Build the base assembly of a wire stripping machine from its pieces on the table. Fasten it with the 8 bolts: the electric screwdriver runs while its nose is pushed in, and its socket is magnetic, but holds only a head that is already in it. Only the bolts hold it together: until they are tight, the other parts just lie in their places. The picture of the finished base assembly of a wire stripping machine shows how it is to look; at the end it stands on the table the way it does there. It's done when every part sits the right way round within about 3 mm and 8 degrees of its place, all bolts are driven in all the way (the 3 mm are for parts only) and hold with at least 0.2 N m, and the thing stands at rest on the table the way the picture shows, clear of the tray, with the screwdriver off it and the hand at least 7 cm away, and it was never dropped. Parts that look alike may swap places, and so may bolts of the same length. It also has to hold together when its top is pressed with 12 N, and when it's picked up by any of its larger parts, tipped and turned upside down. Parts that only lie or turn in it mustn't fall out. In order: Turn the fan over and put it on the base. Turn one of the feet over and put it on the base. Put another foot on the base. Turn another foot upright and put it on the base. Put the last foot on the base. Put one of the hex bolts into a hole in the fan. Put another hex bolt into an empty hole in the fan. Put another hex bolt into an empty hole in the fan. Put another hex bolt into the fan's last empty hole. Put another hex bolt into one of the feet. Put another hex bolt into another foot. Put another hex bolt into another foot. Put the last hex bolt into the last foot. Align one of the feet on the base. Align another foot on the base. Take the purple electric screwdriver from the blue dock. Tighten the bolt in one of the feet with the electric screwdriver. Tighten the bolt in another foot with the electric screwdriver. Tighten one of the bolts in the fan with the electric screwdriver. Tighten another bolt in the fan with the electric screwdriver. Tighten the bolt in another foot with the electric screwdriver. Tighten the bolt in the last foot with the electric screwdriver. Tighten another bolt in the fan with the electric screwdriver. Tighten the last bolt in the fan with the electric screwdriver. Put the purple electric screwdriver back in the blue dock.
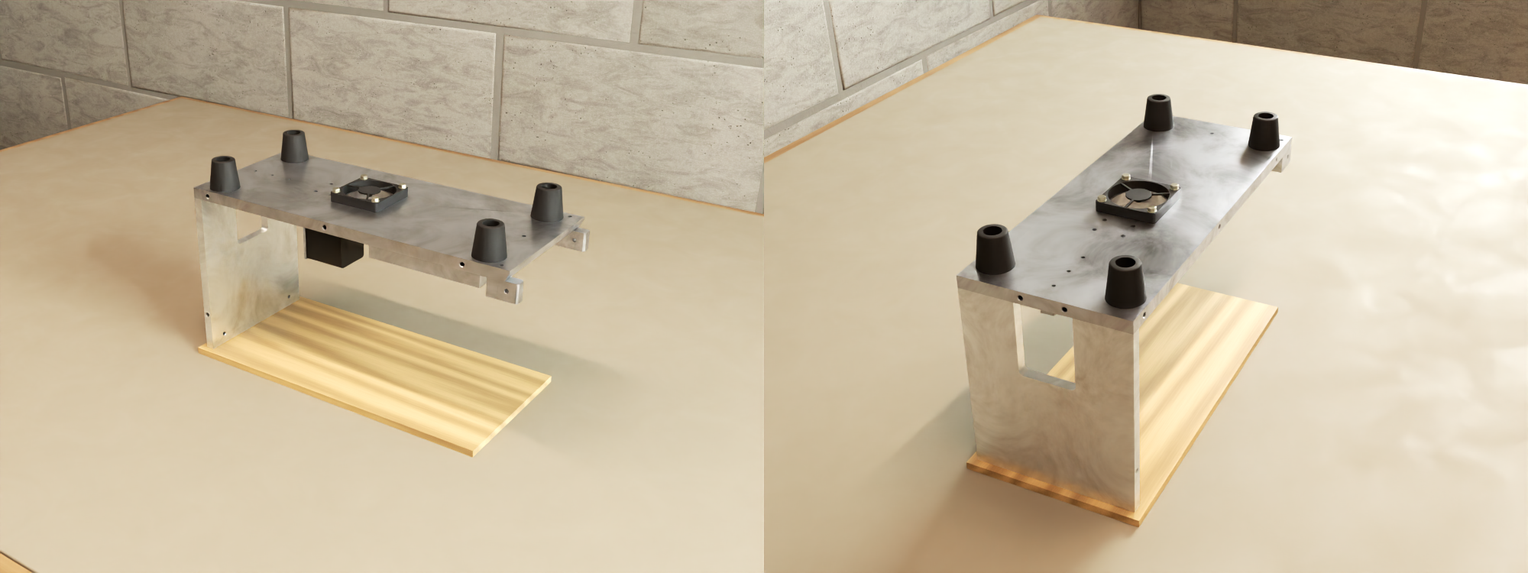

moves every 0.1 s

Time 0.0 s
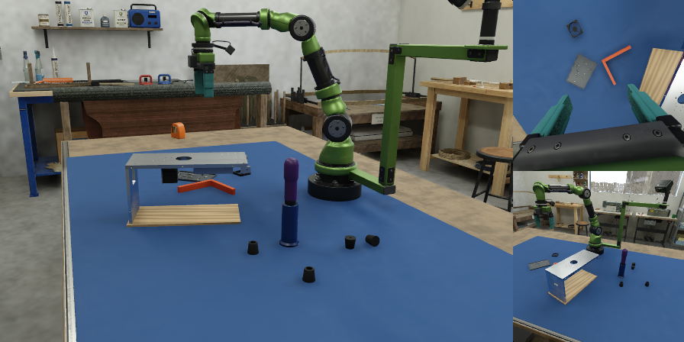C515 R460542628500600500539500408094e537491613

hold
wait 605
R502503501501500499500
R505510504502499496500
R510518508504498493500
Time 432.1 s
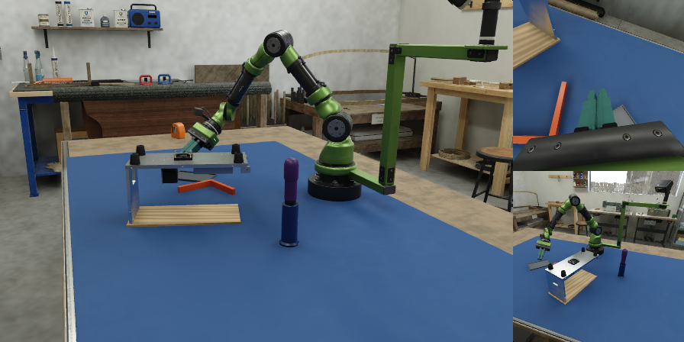C515 R440595628435563456429471564005e520501620

R497484470512487499500
R497484471512487500500
R497484472513487500500
R496483473513487500500
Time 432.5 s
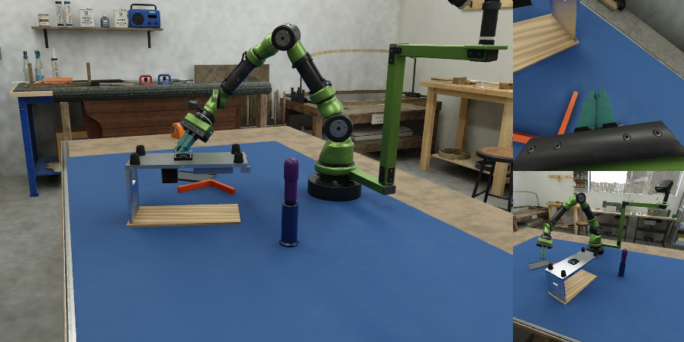C515 R439587613445572458417460539005e525496612

R495482474512487500500
R496484474512487500500
R496486473512487500500
R496486473513487500500
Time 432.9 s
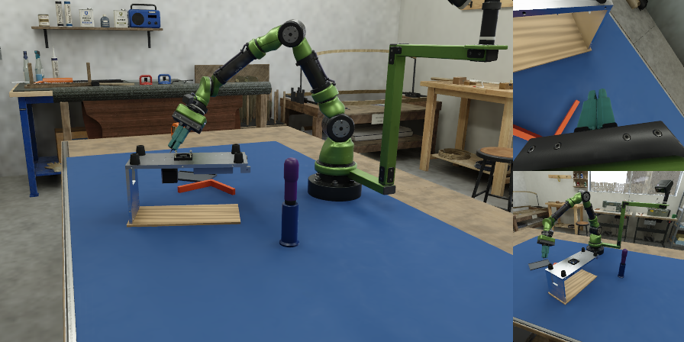C515 R437580601453580462412455513005e529494605

R496484474513487500500
R497483474512487500500
R498485474512487500500
R497486474512488500500
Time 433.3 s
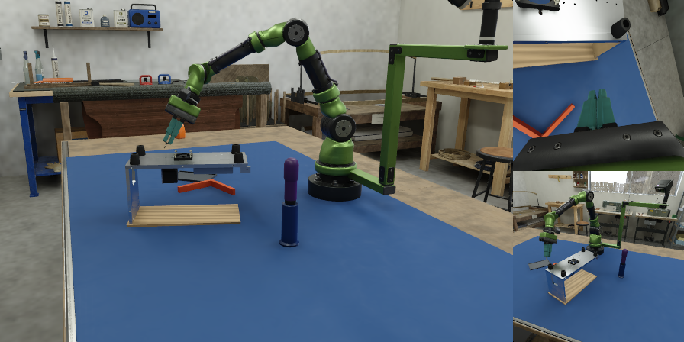C515 R436573590460586470412454486005e531493599

R496485473513488500500
R496485472513487500500
R496487472512487500500
R496489473512487500500
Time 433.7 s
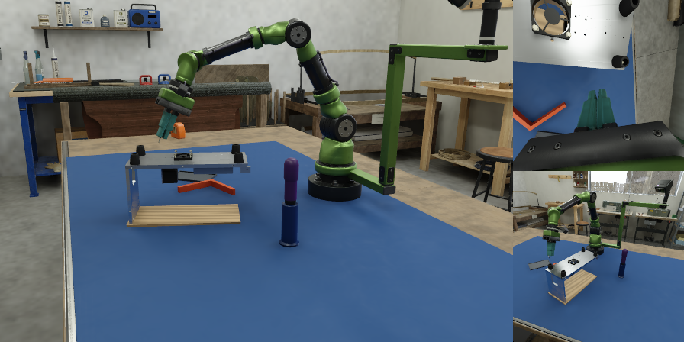C515 R435566577464591480418459461005e531494593

R496490473513487500500
R496492472513487500500
R495493472512487500500
R495495471512487500500
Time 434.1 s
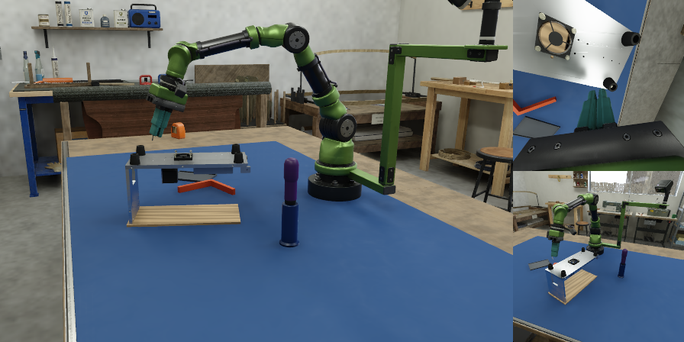C515 R433562565467594491428469438005e528498586

R494496471512487500500
R494498470513487500500
R494499469513487500500
R493500469512487500500
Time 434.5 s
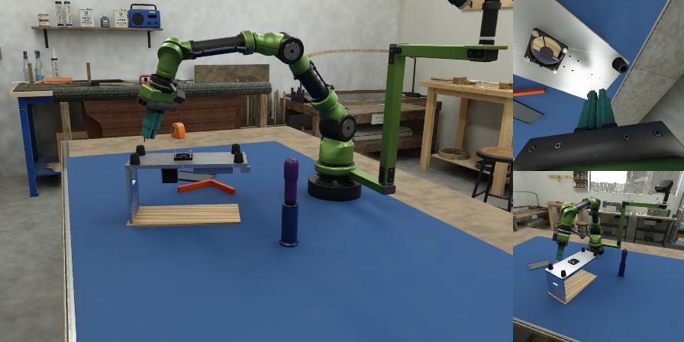C515 R431561553467595502441481422005e523505576

R494500470511488500500
R495500473510489500500
R496503479509491500500
R497507485506494500500
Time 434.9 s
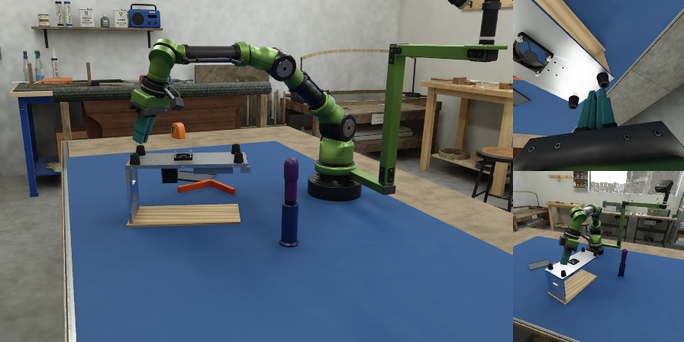C515 R429562540466593513457497410005e517516568

R499509492503497500500
R500508497
hold
hold
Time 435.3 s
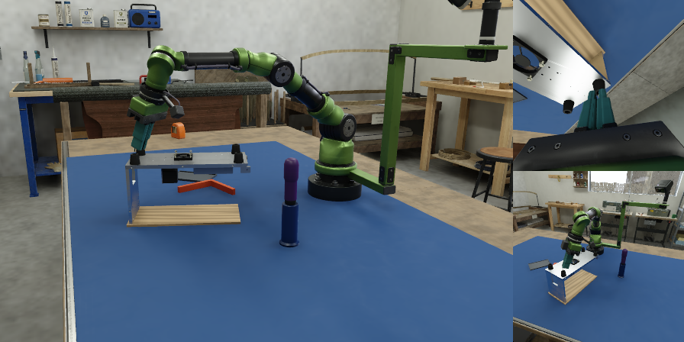C515 R429565538466593514459499409005e516518566

R500500500
hold
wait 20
R500501500
R500504499500499501500
